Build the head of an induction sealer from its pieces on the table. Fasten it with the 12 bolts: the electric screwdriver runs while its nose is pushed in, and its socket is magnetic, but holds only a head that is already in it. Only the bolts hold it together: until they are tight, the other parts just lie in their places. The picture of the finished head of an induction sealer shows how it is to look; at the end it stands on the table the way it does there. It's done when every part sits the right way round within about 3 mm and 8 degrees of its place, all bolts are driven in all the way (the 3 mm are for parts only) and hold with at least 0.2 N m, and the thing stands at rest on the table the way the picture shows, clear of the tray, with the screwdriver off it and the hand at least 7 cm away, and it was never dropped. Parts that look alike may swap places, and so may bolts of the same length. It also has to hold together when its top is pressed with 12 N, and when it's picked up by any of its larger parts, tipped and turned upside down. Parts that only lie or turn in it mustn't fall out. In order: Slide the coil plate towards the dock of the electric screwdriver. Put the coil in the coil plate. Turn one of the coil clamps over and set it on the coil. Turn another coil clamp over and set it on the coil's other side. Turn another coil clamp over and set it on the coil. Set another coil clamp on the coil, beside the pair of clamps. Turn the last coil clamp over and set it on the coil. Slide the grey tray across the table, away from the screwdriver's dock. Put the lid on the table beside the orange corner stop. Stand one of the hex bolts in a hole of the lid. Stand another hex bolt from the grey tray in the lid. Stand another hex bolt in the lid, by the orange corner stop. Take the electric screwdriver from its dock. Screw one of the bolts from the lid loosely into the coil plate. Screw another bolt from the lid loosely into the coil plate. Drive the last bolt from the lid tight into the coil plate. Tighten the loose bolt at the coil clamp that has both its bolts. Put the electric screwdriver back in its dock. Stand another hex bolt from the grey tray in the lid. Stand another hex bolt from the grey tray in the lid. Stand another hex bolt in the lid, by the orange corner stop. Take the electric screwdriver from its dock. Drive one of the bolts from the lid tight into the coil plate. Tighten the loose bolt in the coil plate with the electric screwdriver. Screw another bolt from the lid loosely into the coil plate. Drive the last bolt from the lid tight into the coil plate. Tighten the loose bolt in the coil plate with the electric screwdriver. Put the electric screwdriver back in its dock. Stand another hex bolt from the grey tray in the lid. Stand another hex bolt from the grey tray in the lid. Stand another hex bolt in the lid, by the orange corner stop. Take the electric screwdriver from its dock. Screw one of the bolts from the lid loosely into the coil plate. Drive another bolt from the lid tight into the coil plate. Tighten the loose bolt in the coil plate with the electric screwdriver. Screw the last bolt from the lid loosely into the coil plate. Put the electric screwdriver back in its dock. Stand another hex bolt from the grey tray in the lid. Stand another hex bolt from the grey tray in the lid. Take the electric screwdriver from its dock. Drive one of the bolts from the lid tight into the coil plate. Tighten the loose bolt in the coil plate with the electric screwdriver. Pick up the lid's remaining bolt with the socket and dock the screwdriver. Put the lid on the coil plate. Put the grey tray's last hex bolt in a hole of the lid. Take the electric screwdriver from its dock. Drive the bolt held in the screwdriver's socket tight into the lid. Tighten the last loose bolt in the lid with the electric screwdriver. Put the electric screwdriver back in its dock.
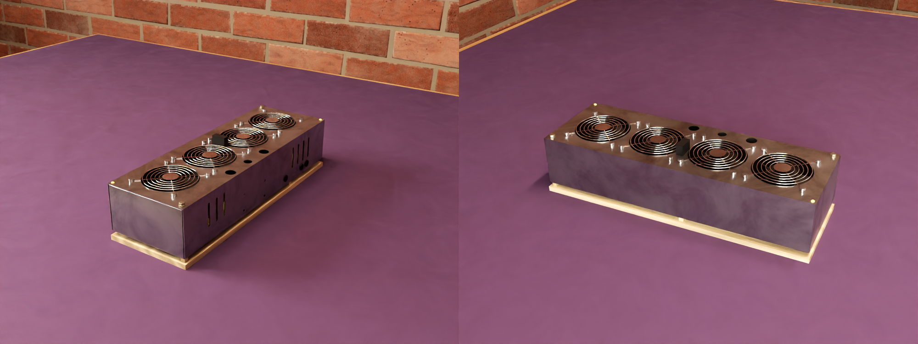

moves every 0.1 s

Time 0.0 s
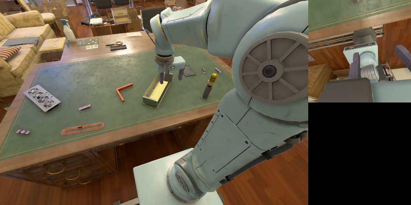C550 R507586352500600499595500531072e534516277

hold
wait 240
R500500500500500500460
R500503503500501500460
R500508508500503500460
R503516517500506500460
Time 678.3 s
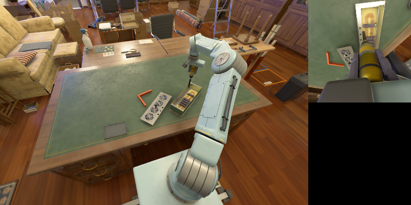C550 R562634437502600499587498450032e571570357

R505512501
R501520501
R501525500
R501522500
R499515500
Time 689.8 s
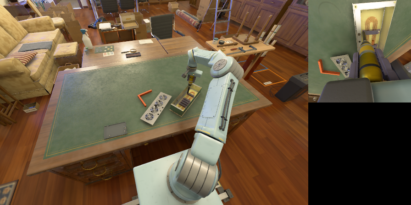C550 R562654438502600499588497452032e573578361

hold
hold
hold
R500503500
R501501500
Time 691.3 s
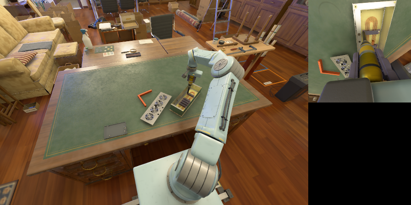C550 R563654437502600499588498452032e573578361

hold
hold
hold
hold
R501501500
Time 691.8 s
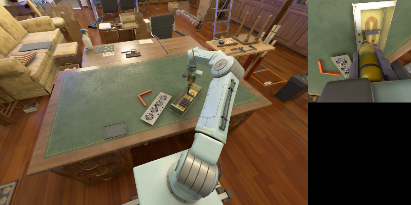C550 R563654437502600499588498452032e573578361

R501498500e504502499
R501498500
R501498500
hold
R500497499
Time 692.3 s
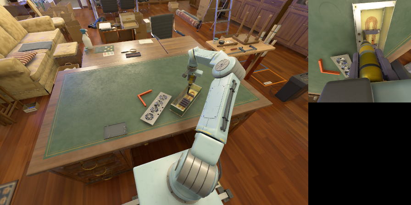C550 R563653437502600499588498452032e574578360

hold
hold
hold
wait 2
R501498500
R501494499
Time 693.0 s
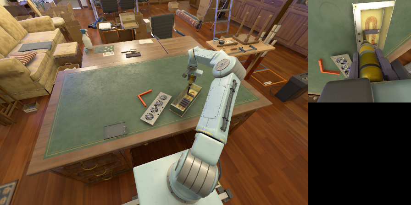C550 R563652437502600499588498452032e574578360

R505491497
R512490491
R519492486
R523496483500500501500
R523499483
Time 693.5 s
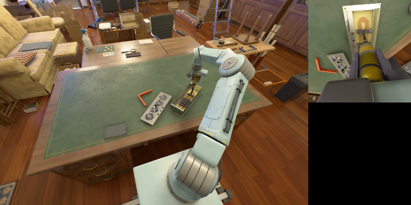C550 R570648432502600499588498452032e580573354

R519500486501500501500
R510499491
R504499496
hold
hold
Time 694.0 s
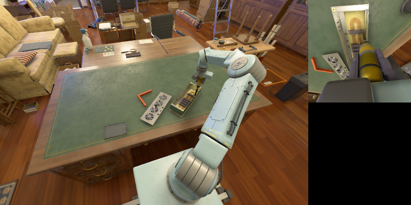C550 R575649428501600500588500452032e584571350

hold
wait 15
R501501498
R502503497
R502504498
R501504500
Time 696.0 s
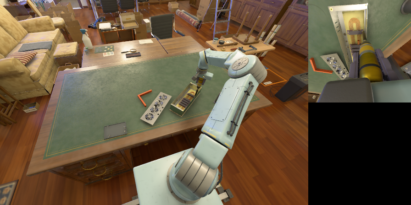C550 R576650427501600500588500452032e585571350

R500504501
R500503501
R500502501
hold
hold
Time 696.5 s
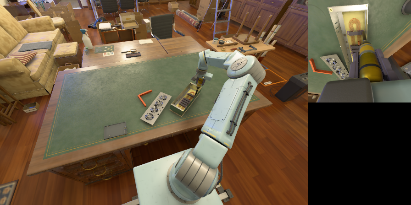C550 R576651427501600500588499452032e584572351

hold
hold
hold
R499501500
R497500498
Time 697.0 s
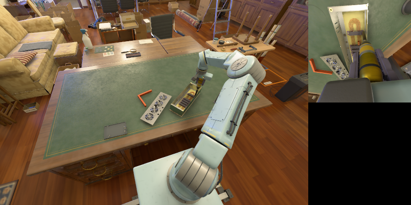C550 R576651427501600500588499452032e584572351

R497500498
R500500501
R501500503
R498501500
hold
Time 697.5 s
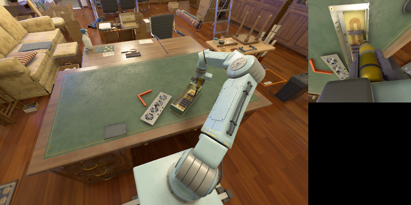C550 R575651427501600501588499452032e584572351

R500500502
R502500503
R501500501
R500500499
hold
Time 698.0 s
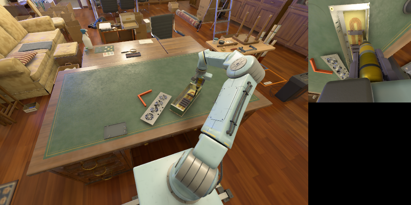C550 R575652427500600500588500452032e584572351

hold
hold
hold
hold
hold
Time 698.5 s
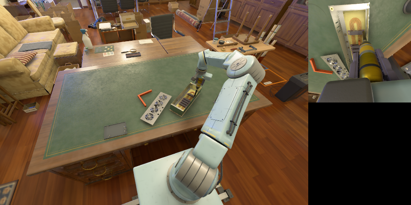C550 R575652427500600500588500452032e584572351

hold
R500501500
R500504500
R500505500
R500506500
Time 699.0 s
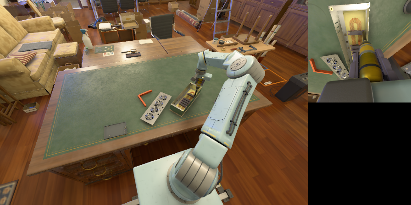C550 R575652428501600500588500452032e584572351

hold
R500504500
hold
R499504501
hold
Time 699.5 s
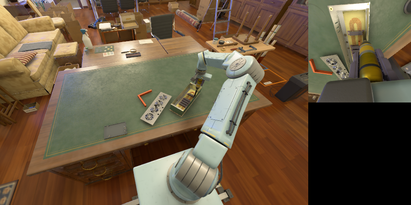C550 R575653428501600500588499452032e584572352

R500504500
hold
hold
hold
R500504500
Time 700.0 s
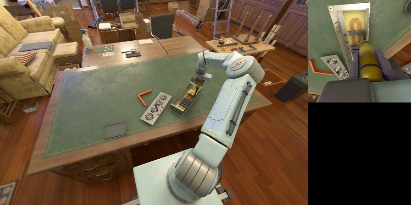C550 R575653428501600500588499452032e584572352

hold
hold
hold
hold
hold
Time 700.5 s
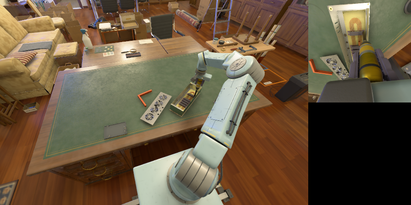C550 R575653428501600500588500452032e584573351

hold
hold
hold
hold
R500504501
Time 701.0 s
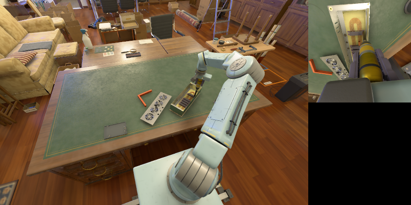C550 R575653428501600500588500452032e584573352

hold
hold
hold
hold
R499503500
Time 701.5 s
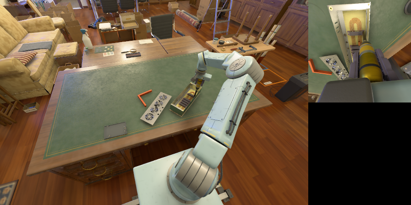C550 R575653428501600500588499453032e584573352

Re504503499
hold
hold
hold
hold
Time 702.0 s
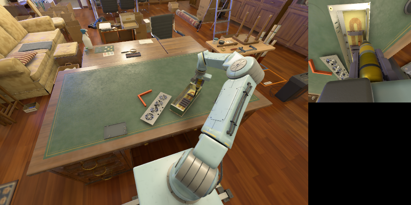C550 R575653428501600500588499452032e585573352

hold
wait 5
R500502500
R500500500
R500499500
hold
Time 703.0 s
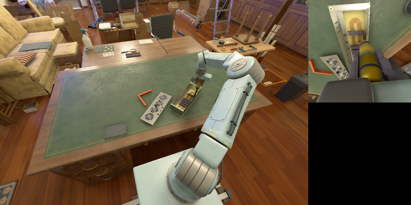C550 R575653427501600500588499452032e585573351

R500501500
R500503500
R500505501
R500505501
hold
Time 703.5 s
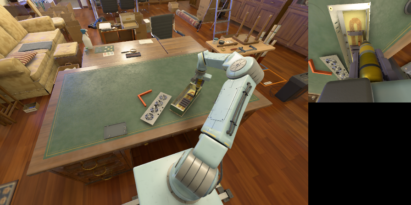C550 R575653428501600500588499453032e585574352

hold
hold
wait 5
R500501500
R501498500
R501497501
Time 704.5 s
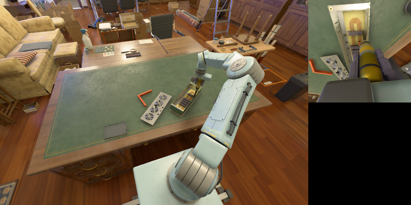C550 R575653428501600500588499452032e585573351

R500497501
R500497501
hold
hold
R500496501
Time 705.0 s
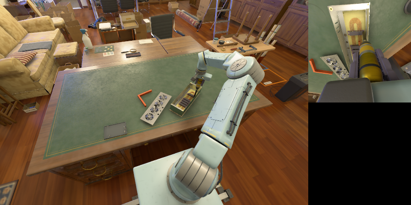C550 R575653428500600500588500452032e585573351

hold
hold
R500500500
hold
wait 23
R500498500
